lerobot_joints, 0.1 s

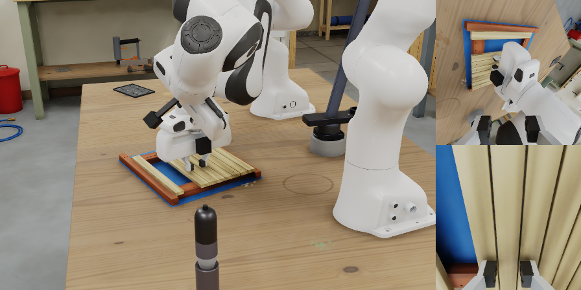R joints 75 34 -20 122 28 28 102, 399 95 45, -2 3 -100, -93 -36 0, 25. L joints 7 -17 -6 154 54 57 -7, 437 251 247, 0 -70 -72, 50 -62 60, 36. Camera 587 1299 625, -18 -90 -40, -98 21 -2
{"right_j1.pos": 75.0, "right_j2.pos": 33.8, "right_j3.pos": -20.1, "right_j4.pos": 121.7, "right_j5.pos": 27.9, "right_j6.pos": 28.0, "right_j7.pos": 102.0, "right_grip.pos": 31, "left_j1.pos": 6.6, "left_j2.pos": -17.0, "left_j3.pos": -5.9, "left_j4.pos": 154.5, "left_j5.pos": 54.4, "left_j6.pos": 56.9, "left_j7.pos": -6.5, "left_grip.pos": 45}

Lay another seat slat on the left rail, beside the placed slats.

{"right_j1.pos": 71.7, "right_j2.pos": 30.7, "right_j3.pos": -17.0, "right_j4.pos": 124.2, "right_j5.pos": 29.2, "right_j6.pos": 25.1, "right_j7.pos": 94.0, "right_grip.pos": 45, "left_j1.pos": 4.1, "left_j2.pos": -18.5, "left_j3.pos": -7.4, "left_j4.pos": 156.5, "left_j5.pos": 48.9, "left_j6.pos": 58.0, "left_j7.pos": -8.0, "left_grip.pos": 45}
